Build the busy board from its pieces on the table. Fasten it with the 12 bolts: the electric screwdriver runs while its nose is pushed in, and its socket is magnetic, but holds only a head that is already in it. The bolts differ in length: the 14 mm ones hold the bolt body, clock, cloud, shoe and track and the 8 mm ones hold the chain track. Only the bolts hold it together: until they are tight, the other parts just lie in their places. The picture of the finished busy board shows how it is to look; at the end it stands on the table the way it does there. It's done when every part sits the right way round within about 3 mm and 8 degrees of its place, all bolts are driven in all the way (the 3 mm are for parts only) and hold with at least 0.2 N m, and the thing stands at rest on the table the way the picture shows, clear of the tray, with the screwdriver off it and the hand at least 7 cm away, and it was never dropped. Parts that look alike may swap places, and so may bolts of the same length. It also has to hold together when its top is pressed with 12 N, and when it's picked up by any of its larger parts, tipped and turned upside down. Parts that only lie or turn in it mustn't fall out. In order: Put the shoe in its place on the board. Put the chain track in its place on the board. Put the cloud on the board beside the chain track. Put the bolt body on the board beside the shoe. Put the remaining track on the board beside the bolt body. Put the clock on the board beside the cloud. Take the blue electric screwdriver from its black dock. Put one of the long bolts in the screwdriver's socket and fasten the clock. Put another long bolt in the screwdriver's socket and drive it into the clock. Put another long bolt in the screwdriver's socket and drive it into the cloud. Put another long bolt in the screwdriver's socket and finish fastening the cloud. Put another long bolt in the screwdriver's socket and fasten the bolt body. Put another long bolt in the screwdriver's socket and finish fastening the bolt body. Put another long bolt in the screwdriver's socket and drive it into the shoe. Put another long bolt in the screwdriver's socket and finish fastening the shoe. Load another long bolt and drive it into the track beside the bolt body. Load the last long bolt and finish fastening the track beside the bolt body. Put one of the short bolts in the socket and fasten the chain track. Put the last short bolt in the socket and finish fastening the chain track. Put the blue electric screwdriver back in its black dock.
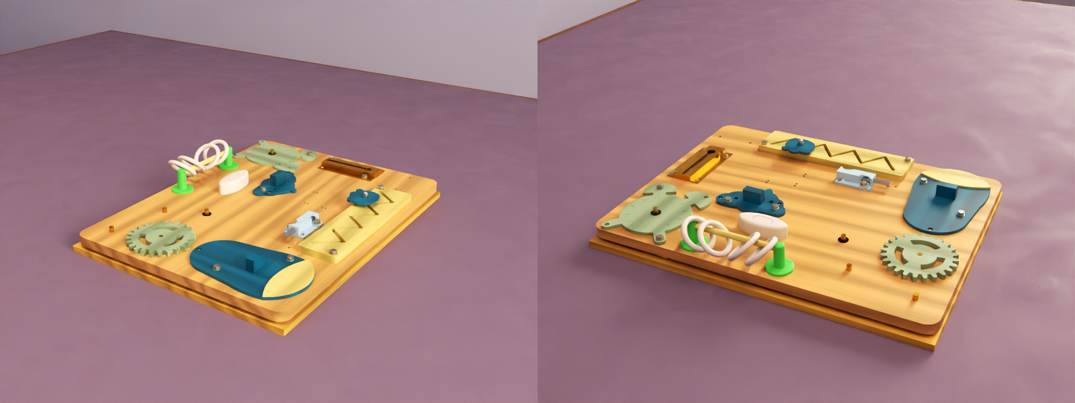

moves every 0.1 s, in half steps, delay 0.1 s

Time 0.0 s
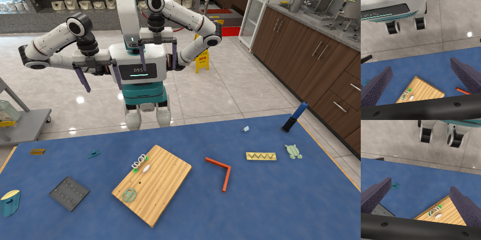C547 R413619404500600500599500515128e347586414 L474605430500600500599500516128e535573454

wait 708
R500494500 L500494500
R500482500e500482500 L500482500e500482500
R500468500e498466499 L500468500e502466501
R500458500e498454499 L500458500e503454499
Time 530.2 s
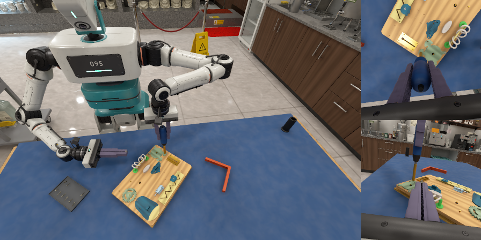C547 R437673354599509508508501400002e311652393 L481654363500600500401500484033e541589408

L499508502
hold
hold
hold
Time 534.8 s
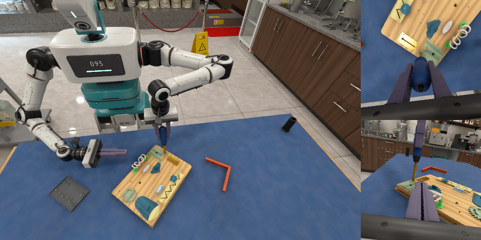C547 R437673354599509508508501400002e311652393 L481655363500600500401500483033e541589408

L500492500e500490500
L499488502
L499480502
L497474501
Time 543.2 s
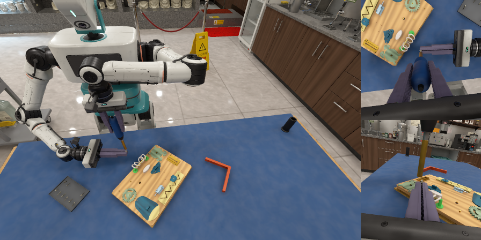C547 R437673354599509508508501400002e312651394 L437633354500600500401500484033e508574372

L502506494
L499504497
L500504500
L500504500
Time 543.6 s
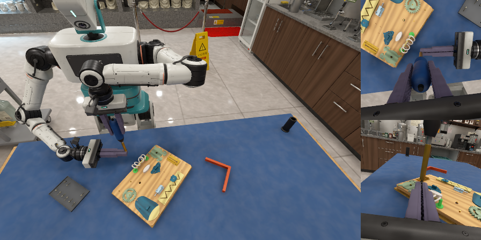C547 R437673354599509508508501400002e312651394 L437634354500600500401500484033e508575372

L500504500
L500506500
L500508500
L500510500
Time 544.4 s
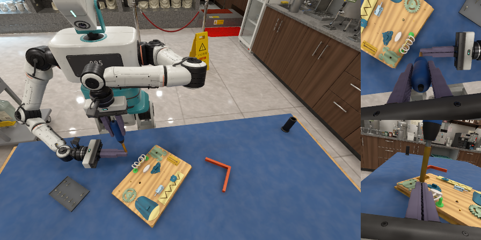C547 R437674354599510508508501400002e311651393 L437636354500600500401500484033e508576372

L500504500
L500496500
L500492500
Le499492502
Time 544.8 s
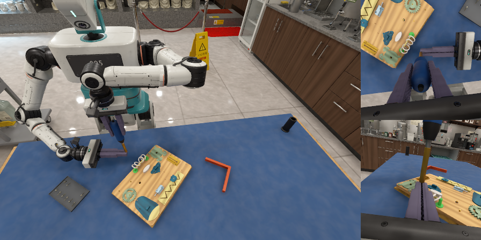C547 R437673354599509508508501400002e311651393 L437635353500600500401500484033e508575372

L499500502
hold
hold
hold
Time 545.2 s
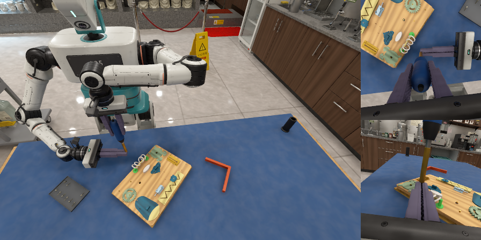C547 R437673354599509508508501400002e311652393 L437635354500600500401500484033e508575372

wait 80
R500498500500500500514
R500500500500500500510
hold
hold
hold
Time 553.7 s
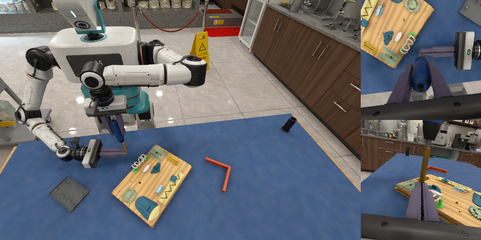C547 R437673354599509508508501400005e311652393 L437635354500600500401500484033e509575372

hold
hold
R497500501 L500492500
R491500499 L500484500
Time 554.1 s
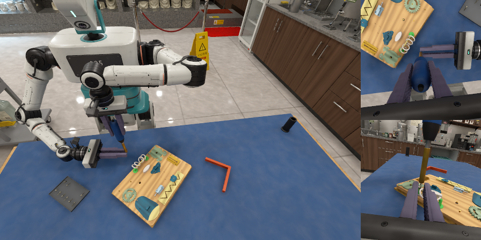C547 R437673354599509508508501400012e311652394 L437635354500600501401500484033e509575372

R479498499 L509478494
R471496498500500500503 L525476487
R470498495507502504500 L548490477
R475504494518504512500 L570512465
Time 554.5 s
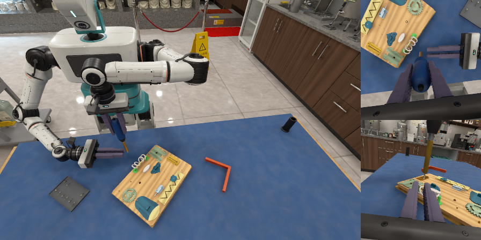C547 R431673354599510507507503400012e307649395 L442631351500600500401500484033e512574375

R471510486533504523500 L582528458
R461512480546506532503 L583532456
R453514477553510539495 L581538459
R450514477557514541500 L577544462
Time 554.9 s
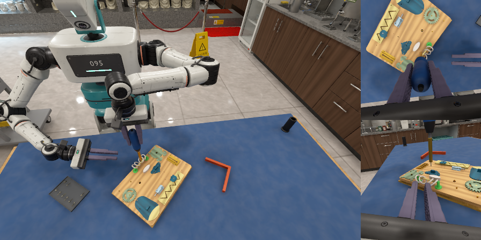C547 R423675350595530509497535406015e299637385 L460639341500600501401500484033e523580382

R450512475557518541500 L558546473
R450512477552520541500 L529544485
R459508483540518533500 L508530495
R473506487528514523500
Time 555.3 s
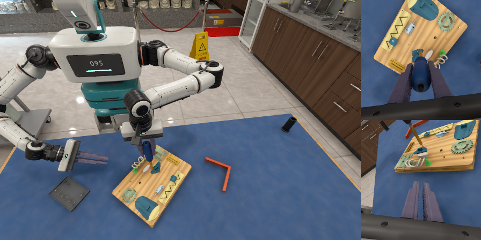C547 R413678345584553511471562427010e295623377 L468648337500600501401500484033e526585385

R482504491521510516500 L500498500500502500500
R484504492516510515500
R474508488524516522500
R459510483535524534500
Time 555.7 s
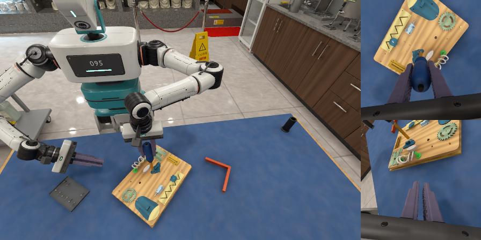C547 R408679343577562513455568442010e295619374 L468649337500600501401500485033e526585385

R452510479539532539500
R452510479536534540500
R460508484529528533500
R474504488518520521500e506478483
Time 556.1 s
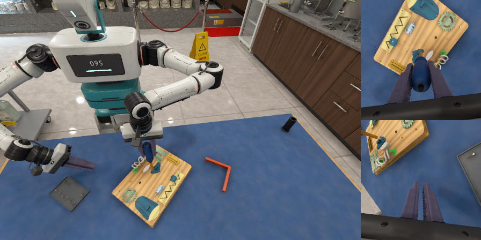C547 R398681338561578515427563473010e296612369 L468648337500600501401500485033e526585385

R481504493512516518500
R480502490512518518500
R471504486517526525500 L500498500
R455508481521538537500
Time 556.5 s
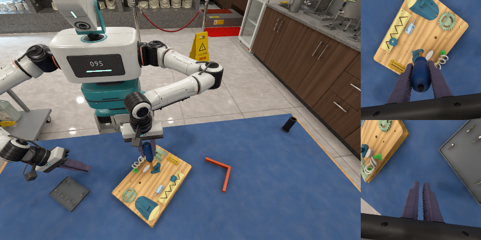C547 R393682336551585515415552492010e297608366 L468648337500600501401500485033e526585385

R448506478524546544500
R444506476523550546500
R442506475518552545500
R446506477516552546500
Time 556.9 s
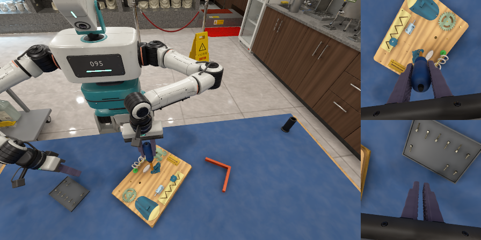C547 R381684330526595516408520533010e302604361 L468649337500600501401500485033e526585385

R457514482511542538500
R474524488506524523500
R487524494502512511500
hold
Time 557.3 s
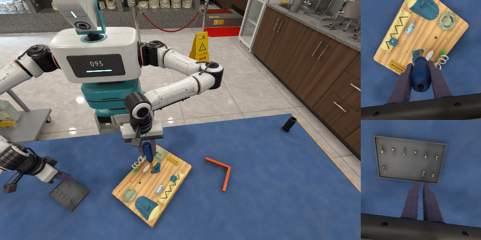C547 R374688328511598518415500553010e307604357 L468649337500600501401500485033e526585385

R499502502500500500500
hold
hold
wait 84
R499506494500506500500 L500504500
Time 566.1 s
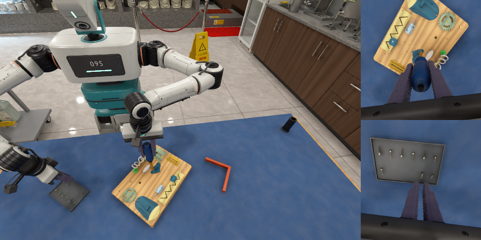C547 R374688328511598518415500553010e307604357 L468649337500600501401500485033e526585385

R497518491502512501500 L498510499
R497522491502512501500 L498512499
R497518493500508500500 L500506500
R498514496 L502502501
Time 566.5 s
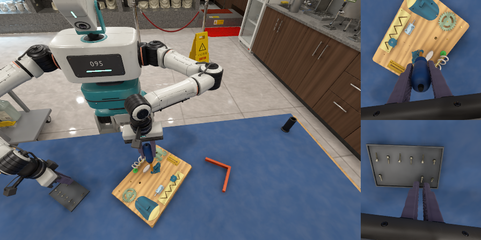C547 R373692326512598518419499559010e308605357 L468651337500600501401500485033e526586385

R498510499 L500502500
R500506500 L500504500
R500504500500500500503 L500502500
R500504500500500500503 L500502500
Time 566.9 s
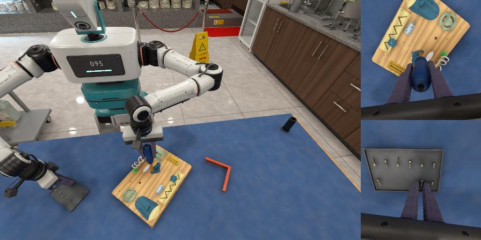C547 R373694326512598518420499559010e308606357 L468652337500600501401500485033e526587385

R500502500500500500503 L500502500
R500500500500500500503
R500500500500500500503
R498500499500500500495
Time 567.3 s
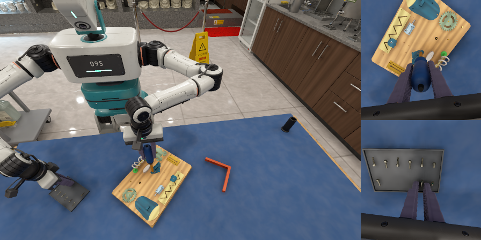C547 R373694326512598518420499559013e308606357 L468652337500600501401500485033e526587385

hold
R497500498496500502500
R498502496491500506500
R498502499487500509500
R500502500485500509500
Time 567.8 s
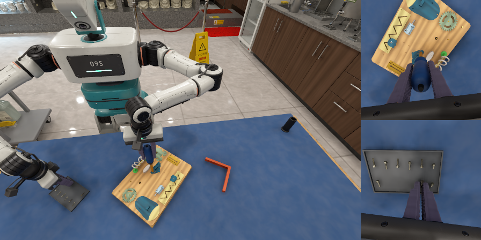C547 R373694325509599513420499560005e308606357 L468652337500600501401500485033e526587385

R500502500484500511500
R500502500485500512500
R498502499489500510500
R498500496
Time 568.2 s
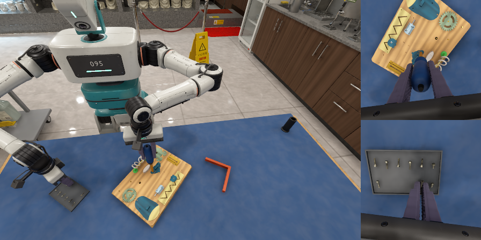C547 R373694325501600502420500560005e308605357 L468652337500600501401500485033e526587385

hold
hold
hold
R500500500500500500495
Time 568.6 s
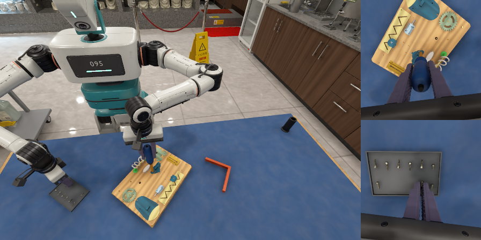C547 R372694325500600501420499560005e309605356 L468652337500600501401500485033e526587385

hold
hold
hold
hold
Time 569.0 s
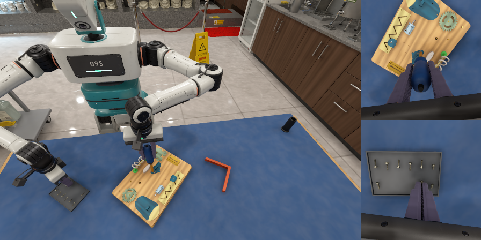C547 R372695324500600501420499560002e309605356 L468652337500600501401500485033e526587385

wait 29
R500498500
R500492500 L500502500
R502482501499498497500 L500506500
R513476506498488492500 L500506500e500496500
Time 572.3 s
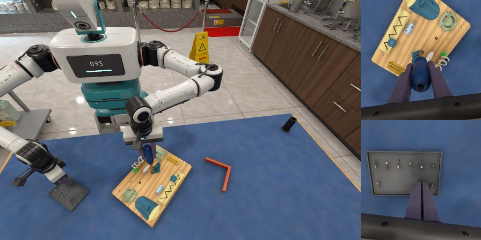C547 R372693325500600500420500559002e308604357 L468653337500600501401500485033e526588385

R528474511496474483500 L500506500
R547480519495456471500 L500510500
R561488527492442461500 L500510500
R567490529487438458500 L500508500
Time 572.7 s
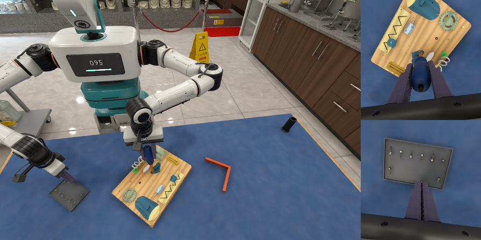C547 R380689328516599499408516537002e303604361 L468654337500600501401500485033e526587385

R567490529485440457500 L500508500
R562488526483444460500
R554488523479452465500e482510517 L500508500
R537492517485468476500
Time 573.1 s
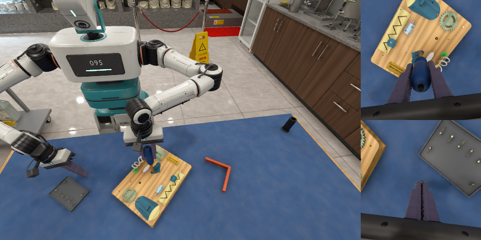C547 R395686334545589501411545492002e298607365 L468654337500600501401500485033e526587385

R524494511489480484500
R527494510488478482500
R535494516482472476500 L500508500
R548490521472464465500
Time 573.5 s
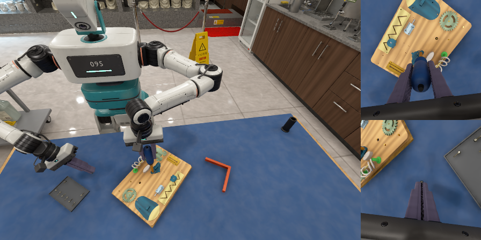C547 R401685337558581502423556470002e297609367 L468654337500600501401500485033e526588385

R556486527464458460500 L500508500
R550486523465464466500
R540488516472472473500
R528492511480482480500 L500508500
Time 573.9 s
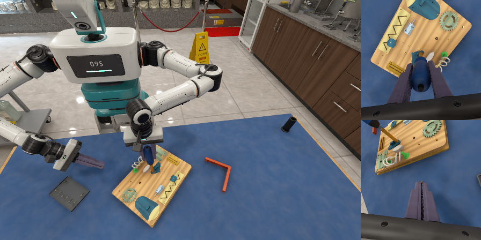C547 R412682342576564503451561438002e296616371 L468654337500600501401500485033e526588385

R522494510482486484500
R531490515474482478500
R544486521463476469500 L500508500
R553484525452474460500
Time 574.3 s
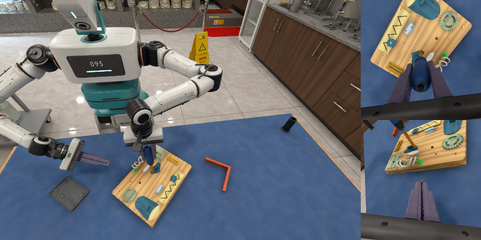C547 R419679345586552504471554421002e297624375 L468654337500600501401500485033e526588384

R558482528446474455500
R559480531441478455500 L500508500
R555480529443484456500
R544486521455488464500
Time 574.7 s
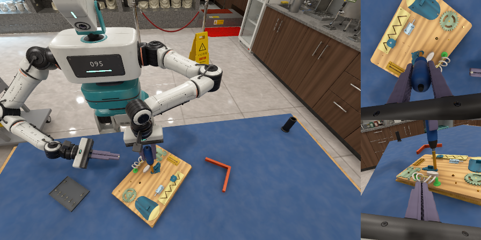C547 R432675352597523505500522402002e305645388 L468655337500600501401500485033e526588384

R531490515467492474500
R516494508482496488500
L500508500
hold
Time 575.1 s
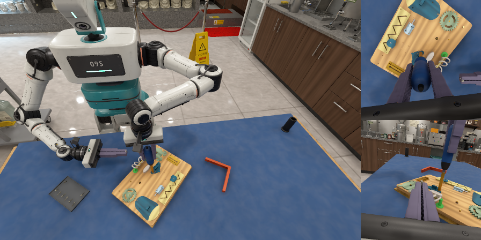C547 R437673354599508507507501400002e311651393 L468655337500600501401500485033e526588384

hold
L502508501
hold
hold
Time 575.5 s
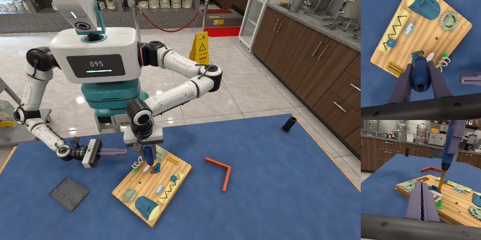C547 R437673355599508507507501400002e310651393 L468655337500600501401500485033e526588385

L500508500
hold
hold
hold
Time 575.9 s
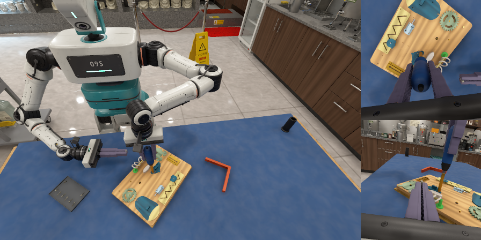C547 R437673355599508507507501400002e310651393 L468655337500600501401500485033e526588385

hold
hold
hold
hold
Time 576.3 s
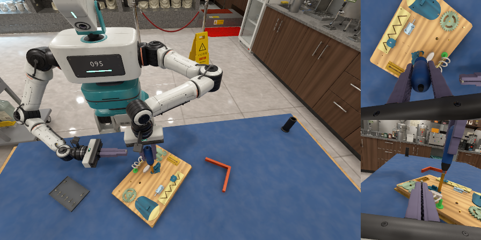C547 R437673355599508507507501400002e310651393 L468655337500600501401500485033e526588385

hold
hold
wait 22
L500504500500496500500
L500498500500488500500
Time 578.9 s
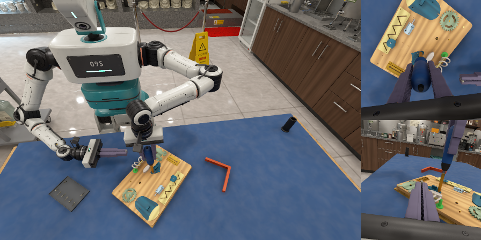C547 R437673355599508507507501400002e310651393 L468655337500600501401500484033e526588385

L500494500500486500500
L500492500
L500486500
L499476502
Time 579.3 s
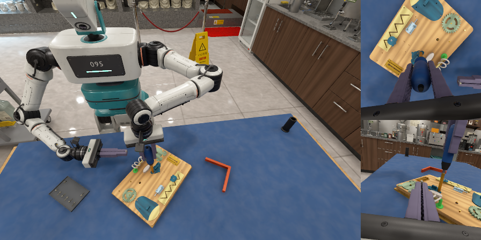C547 R437673354599509507507501400002e310651393 L468654337500600501403500478033e526588385

L494468506e498480499
L486456510500502500500
L465448521
L441450533500504500500
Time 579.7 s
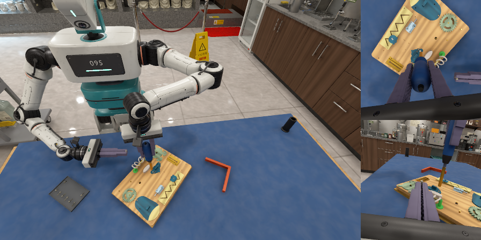C547 R437673354599508507507501400002e311651393 L466646339500600501402500478033e525583384

L424452544
L419456548500504500500
L421458549500506500500e455466471
L420458546
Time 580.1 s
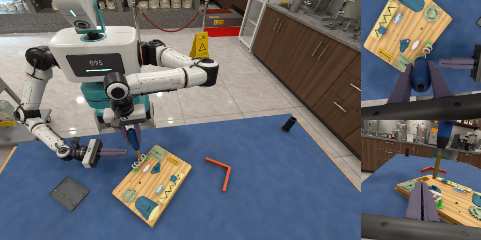C547 R437673354599508507507501400002e311651393 L450636348501600500402501481033e516576377

L430468538502504501500
L452488526
L475502513
L491502503499500502500
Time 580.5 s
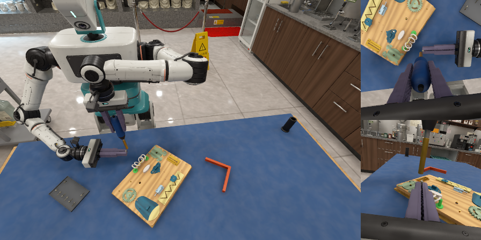C547 R437673354599508507507501400002e311651393 L437631356501600501401501484033e508573373

hold
hold
hold
hold
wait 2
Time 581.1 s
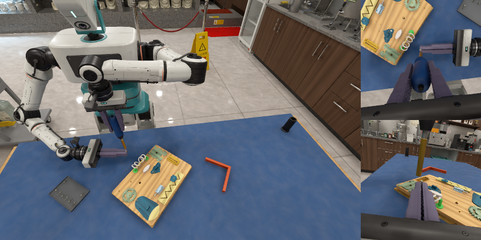C547 R437673354599508507507501400002e311651393 L436632356500600500401500484033e508573373

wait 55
L501498498
L502502494
L502506489
L502506489
L502506494
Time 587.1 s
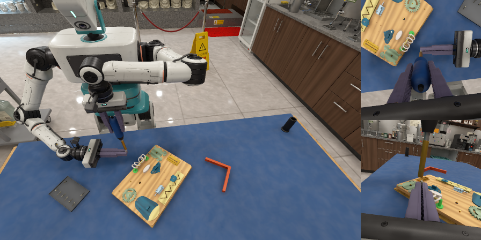C547 R437673354599508507507501400002e311651393 L437633354500600500401500484033e509574373

L501506498
L500504500
L500502500
L500504500
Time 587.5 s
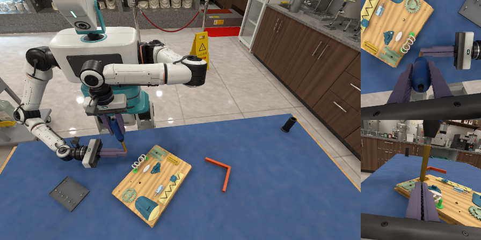C547 R437673354599508507507501400002e311651393 L437634354500600500401500484033e509575372

L500506500
L498508499
L498510499
L500512500
